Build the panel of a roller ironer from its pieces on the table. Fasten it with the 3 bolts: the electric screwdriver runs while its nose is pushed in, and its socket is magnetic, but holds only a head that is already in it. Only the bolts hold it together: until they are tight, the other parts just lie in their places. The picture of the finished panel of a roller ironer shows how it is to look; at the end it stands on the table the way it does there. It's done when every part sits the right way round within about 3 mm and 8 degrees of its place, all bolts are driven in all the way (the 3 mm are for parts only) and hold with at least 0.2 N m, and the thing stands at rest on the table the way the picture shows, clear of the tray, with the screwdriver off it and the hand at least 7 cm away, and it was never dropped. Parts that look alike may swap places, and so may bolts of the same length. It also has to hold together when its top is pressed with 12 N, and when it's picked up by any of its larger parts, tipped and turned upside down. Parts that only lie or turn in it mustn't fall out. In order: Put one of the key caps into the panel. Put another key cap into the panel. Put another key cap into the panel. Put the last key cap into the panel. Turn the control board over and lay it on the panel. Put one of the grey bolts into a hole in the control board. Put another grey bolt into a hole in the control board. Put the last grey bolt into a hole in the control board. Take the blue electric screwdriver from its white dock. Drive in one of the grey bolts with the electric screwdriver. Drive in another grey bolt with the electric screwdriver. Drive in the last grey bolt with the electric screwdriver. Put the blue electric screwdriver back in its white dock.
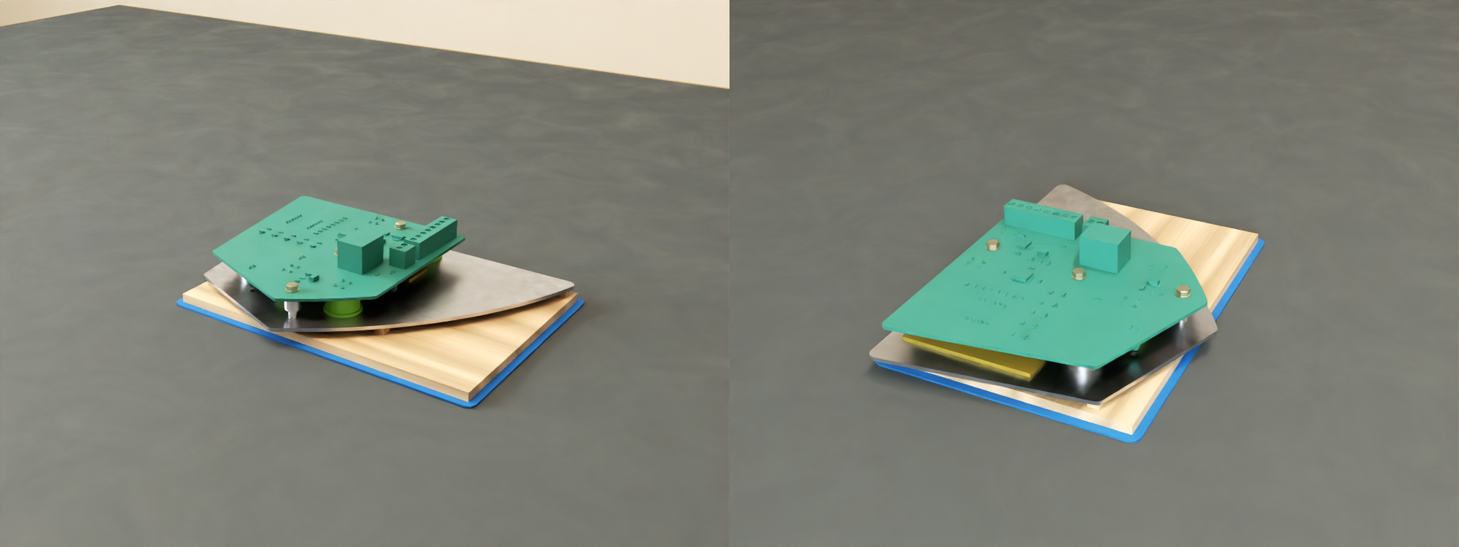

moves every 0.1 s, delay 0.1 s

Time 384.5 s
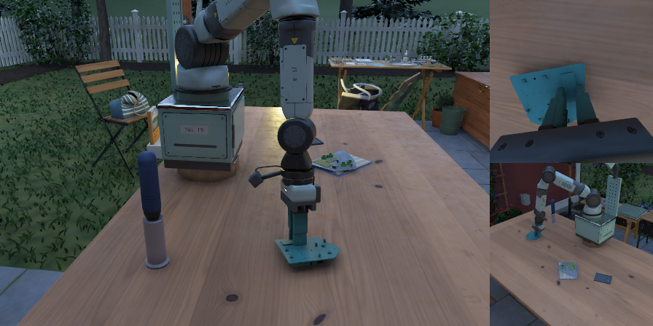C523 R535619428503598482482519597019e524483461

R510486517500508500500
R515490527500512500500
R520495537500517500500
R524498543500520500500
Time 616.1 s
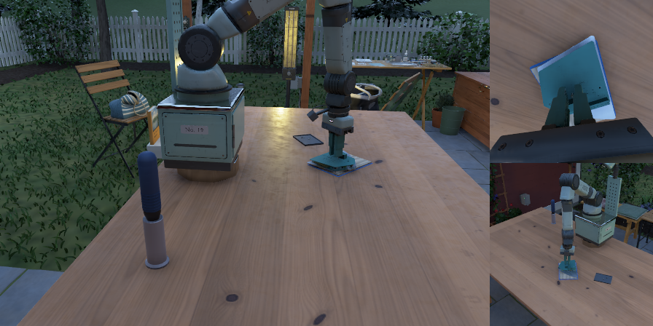C523 R578612541504600502453501588013e552476527

R497492512500485501500e497496493
R496496517500478501500
R497499521500473500500
R497501522500472500500
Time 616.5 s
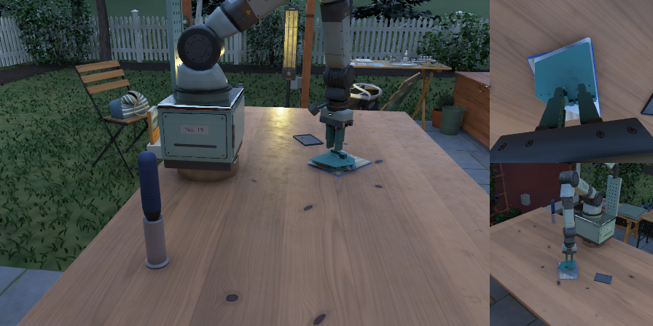C523 R577608546503600502436500577024e550474525

R497502523500472500500
R496502523499472500500
R497502523499471500500
R497502524500471501500
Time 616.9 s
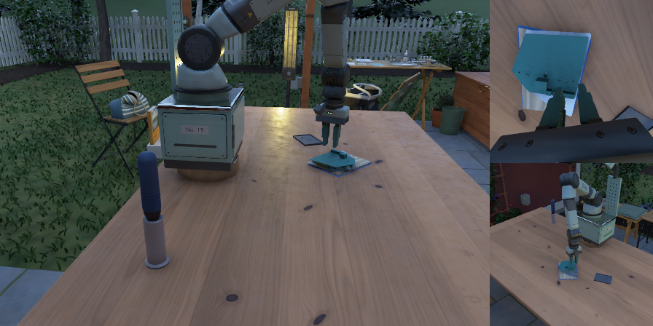C523 R576609555502600503411501546024e552476527

R497503522500472501500
R496504522500472500500
R497504523500471500500e507512503
R498504522499472500500
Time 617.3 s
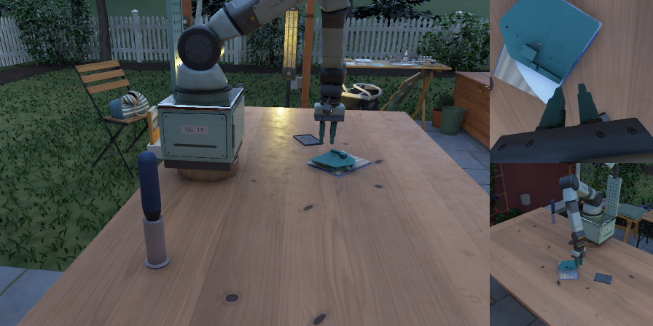C523 R574610564500600503400500506024e554480528

R498504522499472500500
R497503522500471499500
R497502521500472500500
R497501522500472500500
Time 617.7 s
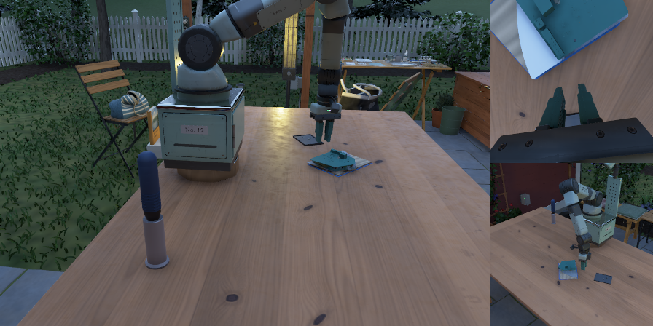C523 R573611573499600502406500465024e557485530

R497502523500471500500
R497502522500472499500e505513506
R497502522500472499500
R497502523500472500500
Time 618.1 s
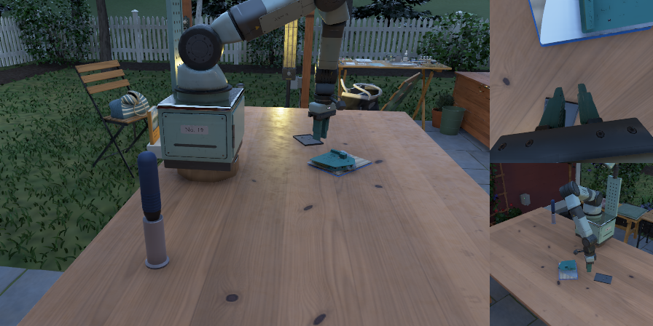C523 R572612583499600502428500431024e559490533

R497503523500471500500
R496504523500471499500
R496503522500472499500
R497501523500472499500
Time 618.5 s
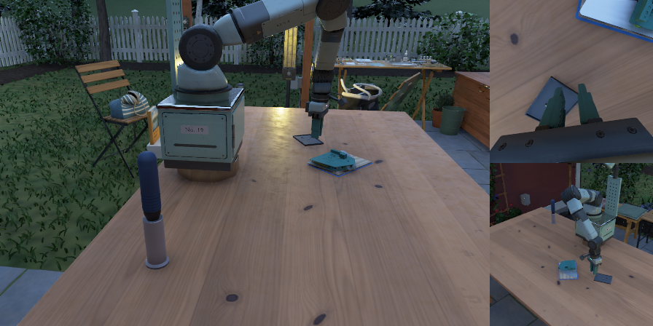C523 R570613592499600501462500408024e561495537

R498502522500472500500
R498503522500472500500
R498504520500473499500
R498503519500476499500
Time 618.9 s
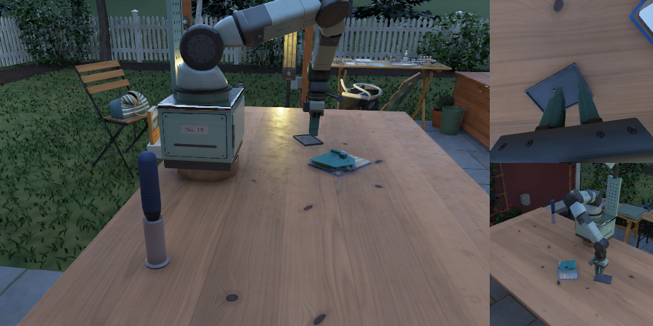C523 R569614601498600500502501400024e562500542

R498502515500481500500e502511507
R499501510500488500500
R500501505500494500500
hold
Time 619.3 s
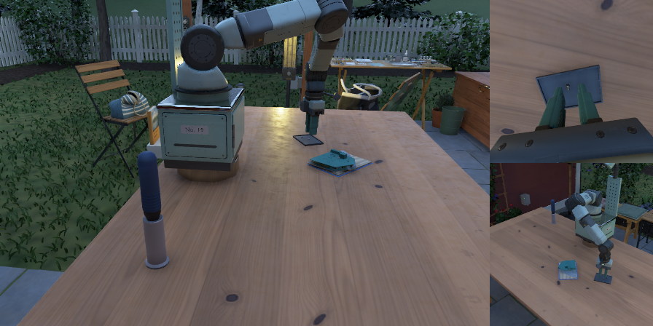C523 R569615607499600500529500404024e562504545

R500500500
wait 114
R500500500500500500489
R500502500
R500504500
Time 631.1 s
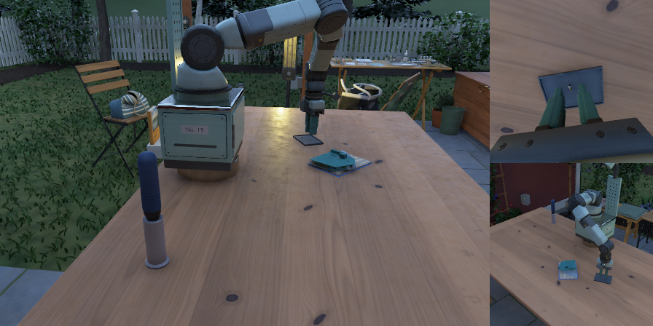C523 R568615608499600500531500405023e562505546

R500508500
R500510500
R499509500
R499507501
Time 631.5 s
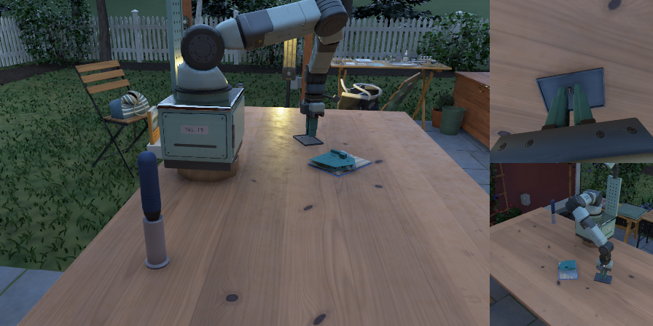C523 R569618608499600500531500405013e563506546

R500506501
R500506500
R500504500
R500503500
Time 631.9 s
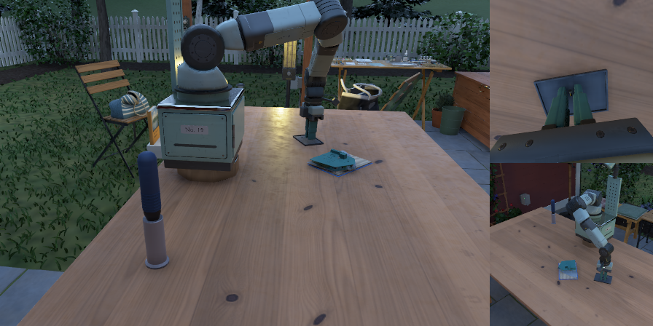C523 R568621608499600500531500405013e563508547

hold
hold
R500500500500500499487
hold
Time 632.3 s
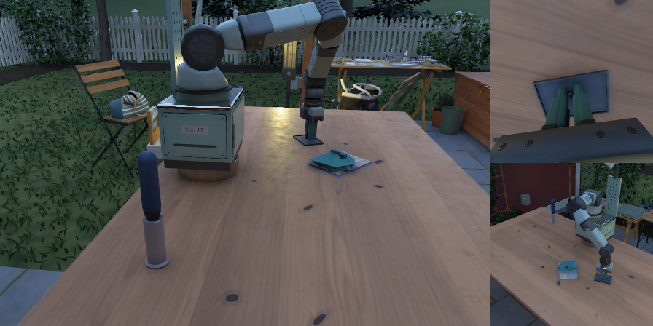C523 R568621608499600500531500405013e563509548

R499500500500500500500
R500500500
hold
hold
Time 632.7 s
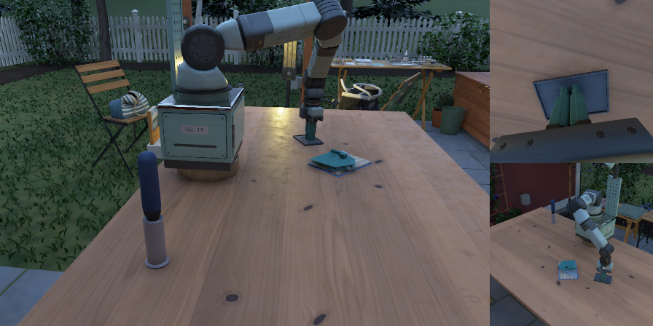C523 R568621608499600500531500405006e563509548

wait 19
R500499500
R500498500
R500495500500501500500
R500494500500503500500
R500494500500509500500
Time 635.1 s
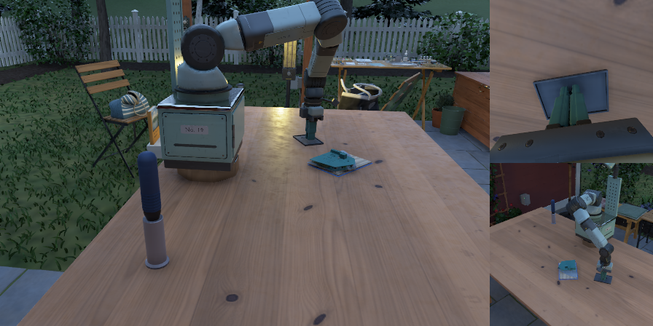C523 R568621608499600500531500405006e563508548

R500496500500515500500
R499498500500520500500
R498499500500524500500e499497502
R498500500500527500500
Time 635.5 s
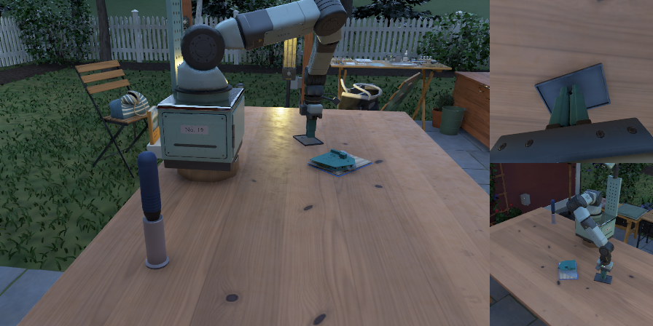C523 R568619608499600500512500401006e562505548

R498500499500528500500
R498500499500528500500
R497500500500527500500
R497500500500526500500
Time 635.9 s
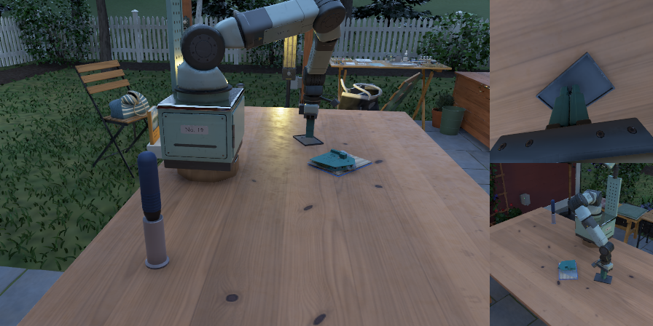C523 R567619608500600500473500404006e561503550

R498501499500525500500
R499503499500520500500
R500504499500514500500
R501504500500508500500
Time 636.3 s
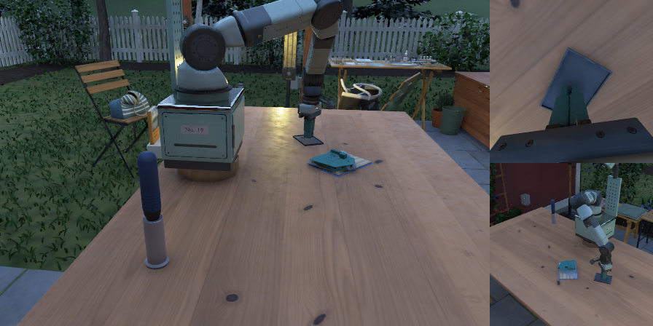C523 R566619607500600500442500419006e559501552

R501505499
R500504500
R499503500
hold
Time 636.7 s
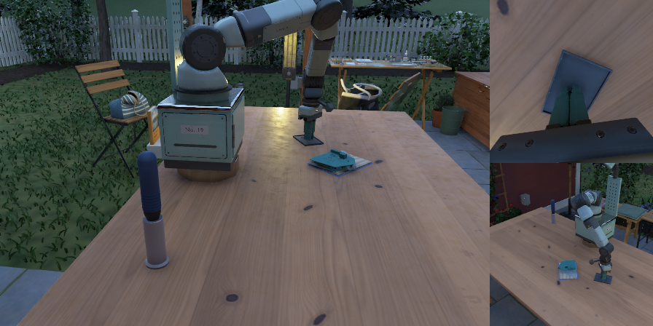C523 R567621607500600500436500423006e559502553

hold
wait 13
R500500500500500500515
R500500500500500500507
hold
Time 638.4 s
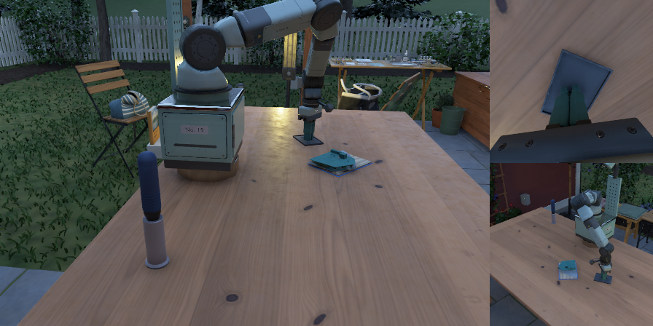C523 R566621607500600500436500423006e559502553

hold
hold
hold
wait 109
R500498500
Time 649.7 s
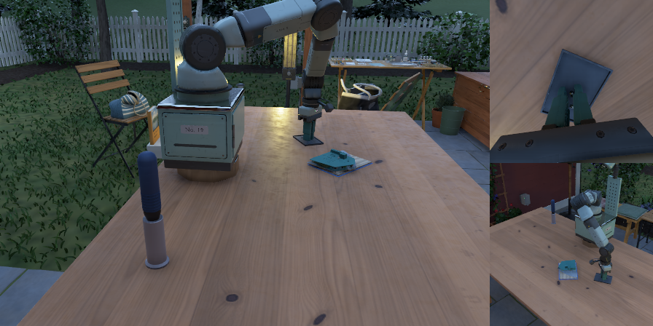C523 R566621607500600500436500423013e559502553

R500496500
R502492500500501500500
R504488498500502500500
R506487496500503500511
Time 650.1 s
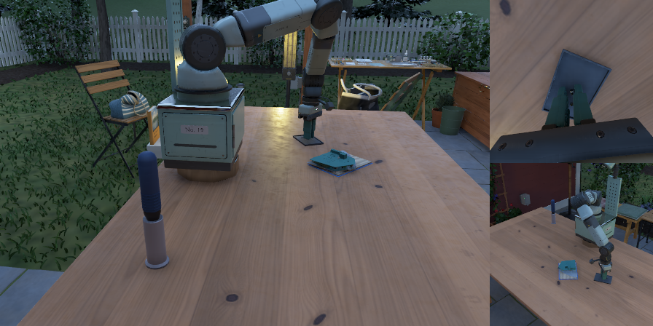C523 R567619607500600500435500424013e559501553

R506490494
R504494495500502500500e502498491
hold
hold
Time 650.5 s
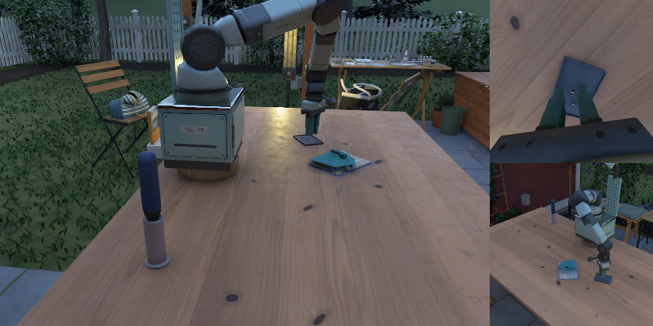C523 R569615605500600500433500426024e559498550

hold
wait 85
R500500500500500500489
R500503500500502500500
R500507499500504500500
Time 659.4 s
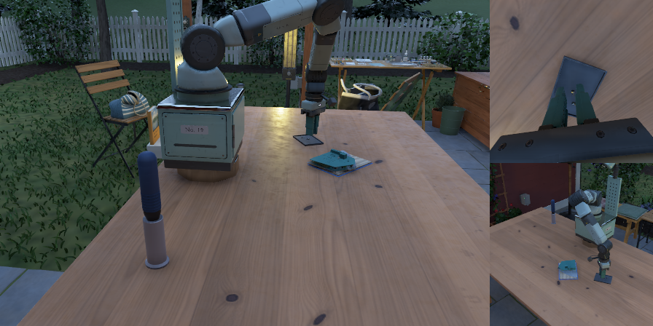C523 R569615605500600500433500426013e559499549

R499510499500505500500
R499511500500505500500
R500509500500504500500
R500506499
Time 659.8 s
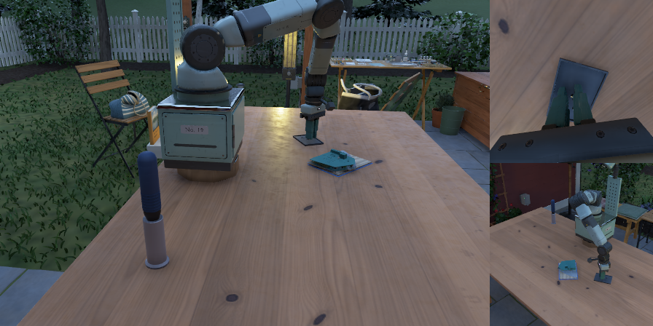C523 R568620605500600500428500431013e560501551

R500504499
R500504499
hold
R500501500
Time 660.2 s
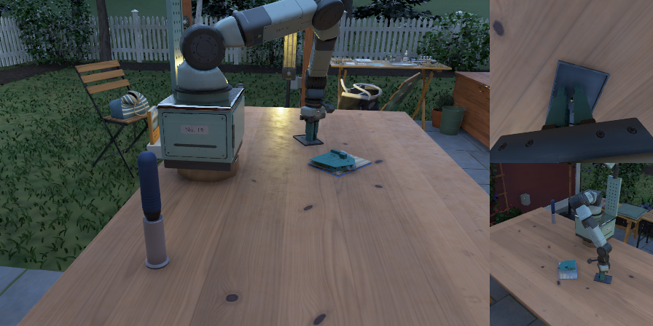C523 R569621605500600500427500432013e560502551

R500500500500500500487
hold
R500500500
hold
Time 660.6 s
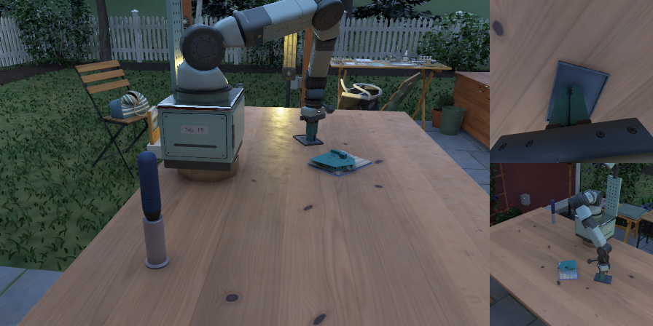C523 R569621605500600500427500432006e560502551

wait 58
R500498500
R500494500
R500489499
R501482496497500498500
R502479489493501494500
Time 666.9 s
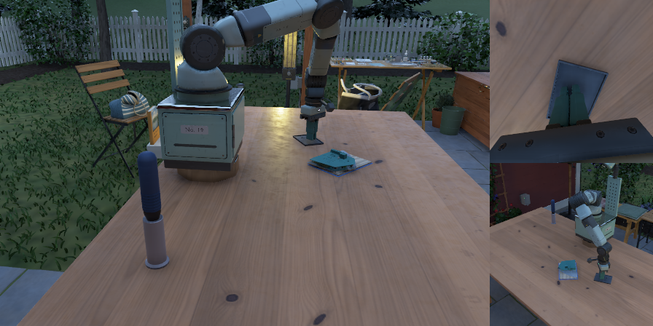C523 R569619605500600500427500432006e560500551

R502483480488502490500
R503489471483502486500
R504492465480502483500
R504492462478503481500
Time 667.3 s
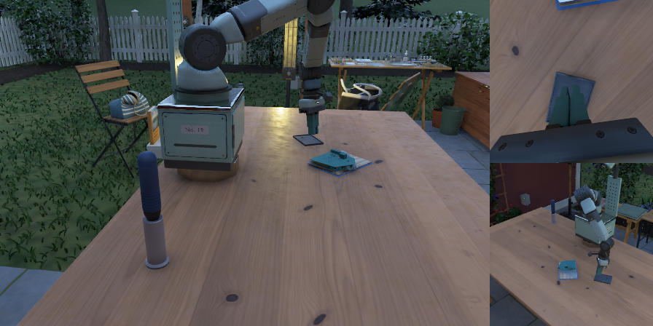C523 R570612597513598485426499433006e554490557

R504492461477504480500e481499535
R504492461476503480500
R503492461476503481500
R502492462476503481500
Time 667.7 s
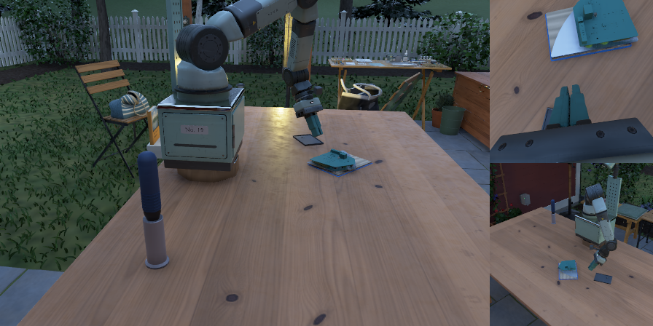C523 R571609581536581455423500437006e546489571

R502492461476503482500
R502491462476503482500
R502492464477503483500
R500495470480503485500
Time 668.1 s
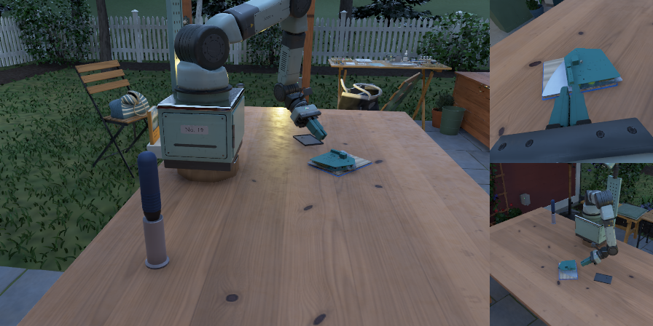C523 R572606565551551431420500440006e541498583

R499502479485502489500
R498507487491501494500
R499509494496501497500
R500507499
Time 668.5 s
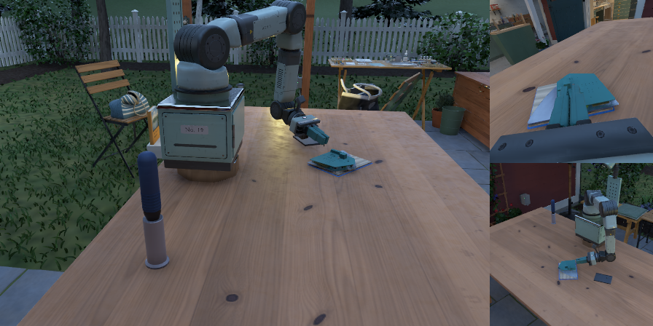C523 R572606555555525421418500443006e539510590

R500504500500500500500
R500502500
hold
hold
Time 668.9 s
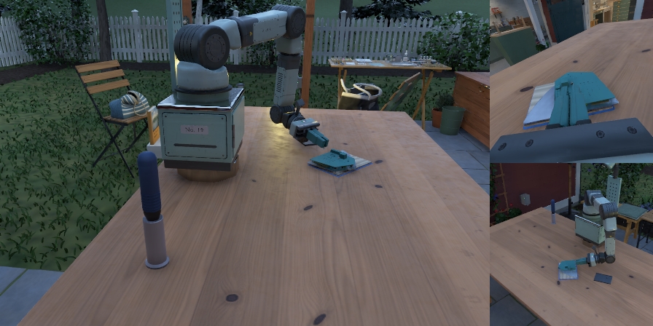C523 R572608555555524420418500443006e539513591

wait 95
R500500499
R502501498
R504502496
R506503494
R506504493
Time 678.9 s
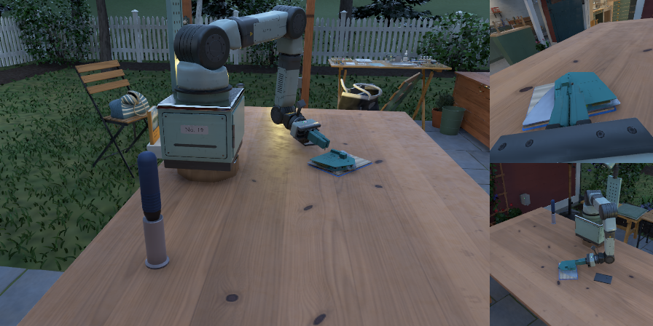C523 R573608554555524420418500443006e539513590

R505504494e506504495
R503504496
R501503499
R500503500
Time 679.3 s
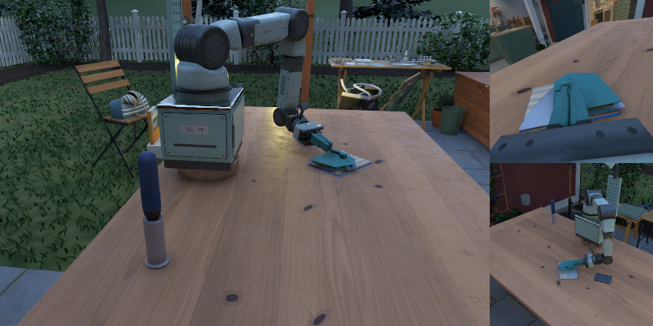C523 R575610552555524420418500443006e541515589

hold
hold
R500500500
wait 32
R500501500
R500502500
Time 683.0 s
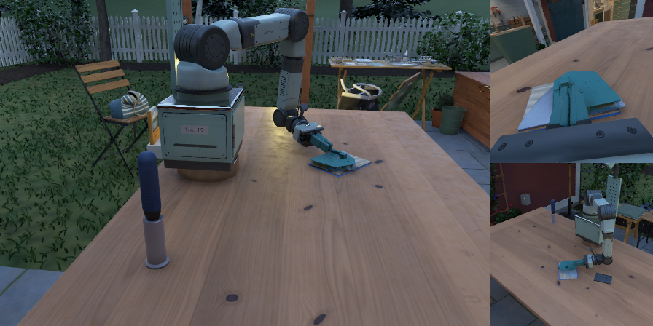C523 R575611552555524420418500443006e541516589

R501503500
R501503500
hold
hold
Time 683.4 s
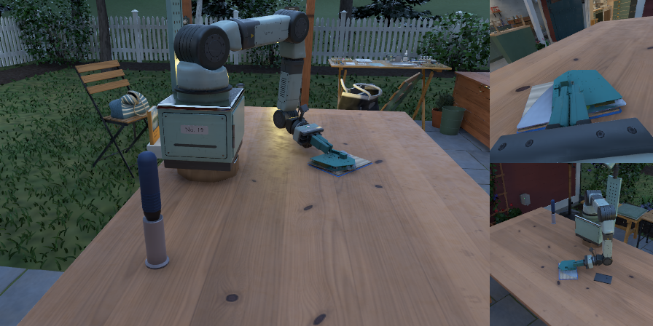C523 R575612552555524420418500443006e541517589

hold
hold
hold
hold
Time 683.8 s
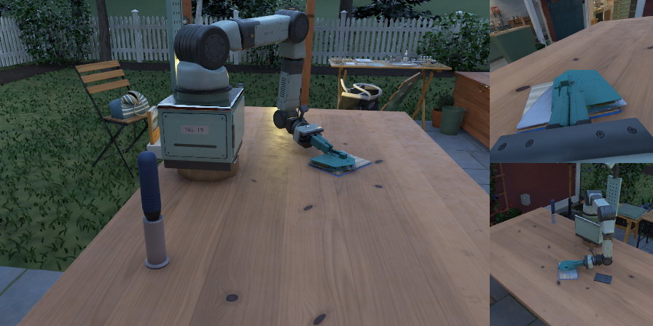C523 R575612552555524420418500443006e541517589

hold
hold
hold
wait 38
R499499500
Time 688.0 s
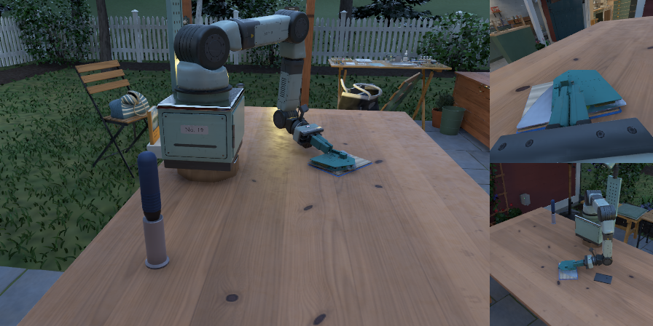C523 R575612552555524420418500443006e541517589

R499499500499500500500
hold
R500499500499500500500
hold
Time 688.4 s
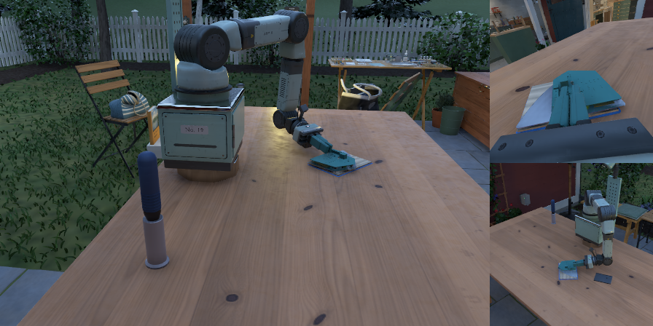C523 R575611552555523420418500443006e541517589

hold
hold
hold
hold
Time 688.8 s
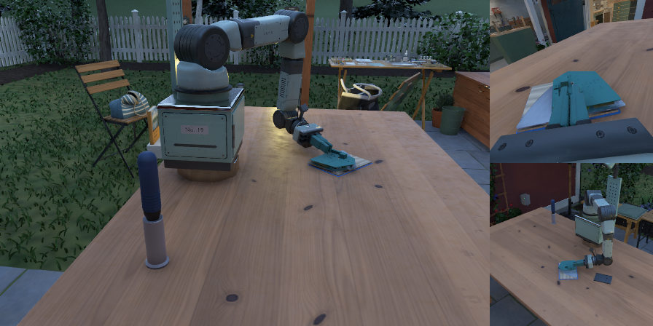C523 R575611552555523420418499443006e541517589

hold
hold
hold
hold
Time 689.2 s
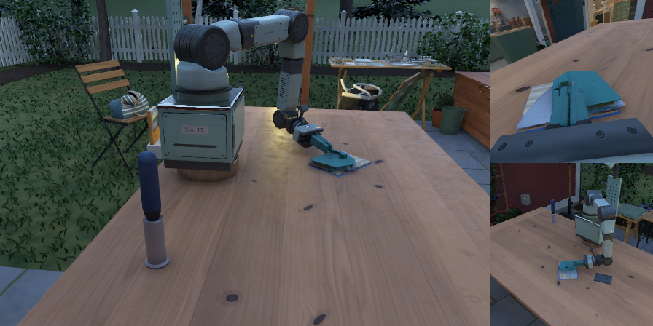C523 R575611552555523420418499443006e541517589

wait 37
R500501500
hold
hold
hold
hold
hold
hold
hold
hold
hold
hold
hold
hold
hold
hold
hold
hold
R500500500500500500514
R500500500500500500507
hold
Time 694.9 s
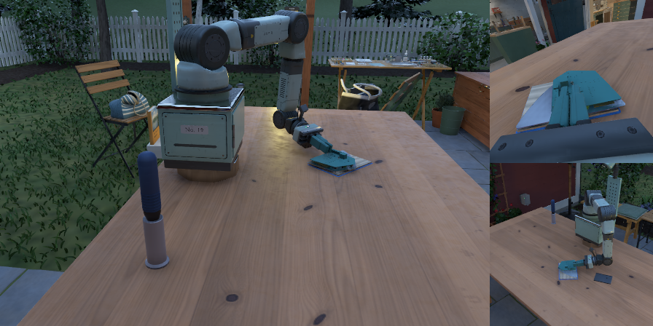C523 R575611552555523420418499443006e541517589

hold
hold
hold
hold
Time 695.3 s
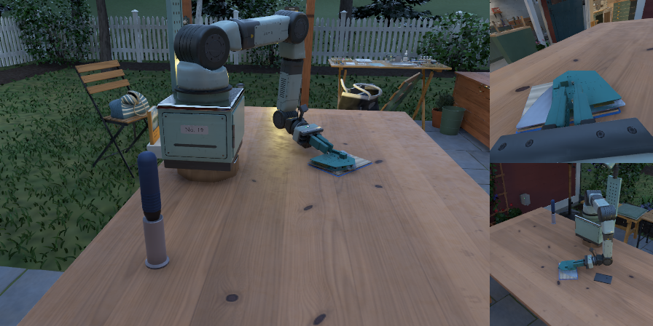C523 R575611552555523420418499443013e541517589

hold
hold
hold
hold
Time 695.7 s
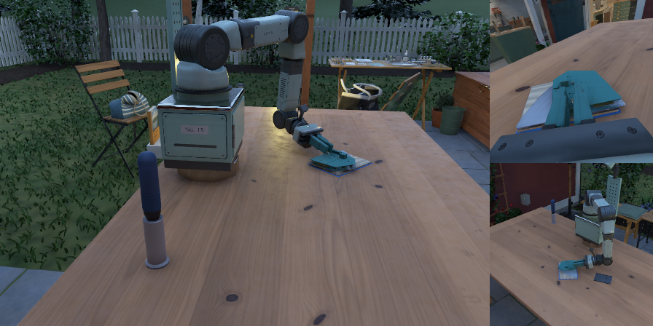C523 R575611552555523420418499443013e541517589

hold
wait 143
R500499500
R500497500
R500492499
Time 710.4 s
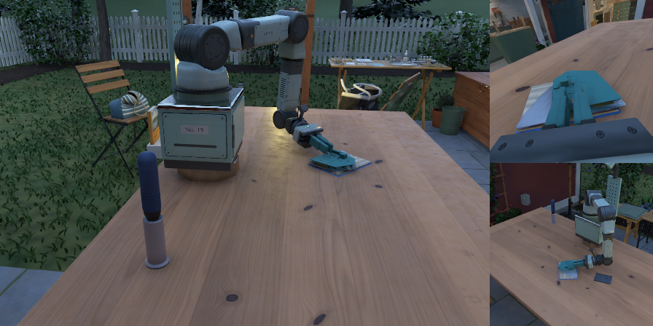C523 R575611552555523420418499443013e541517589

R500488500
R500486505502498502500
R499489512505495506511
R499495523510491511500
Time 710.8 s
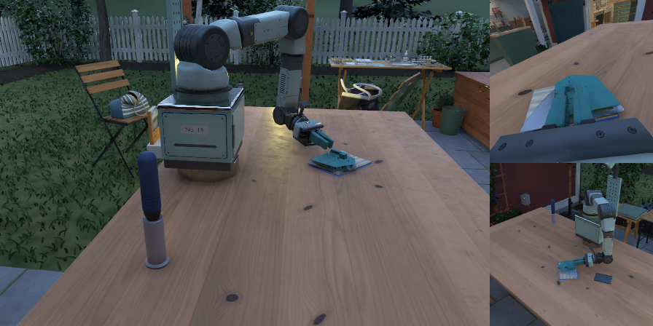C523 R575607552556524421419499442013e541512589

R498502532514487515500
R497507538516485517500
R497510539516484518500
R497510540517484519500
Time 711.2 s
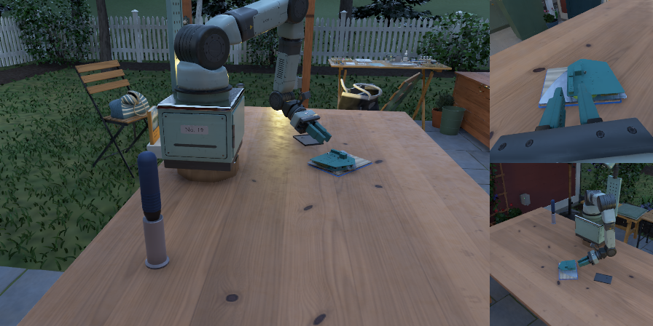C523 R574607564561548437430496429024e539499586

R496508540517484519500
R496508541516484520500
R495508541513484521500e511484474
R495507539511485522500
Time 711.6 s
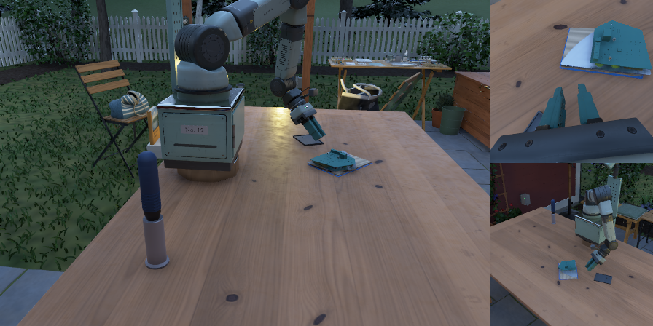C523 R572611581555576465449497414024e541489577

R494507537509485523500
R492507537508484524500
R490506538507484525500
R490505536507484524500
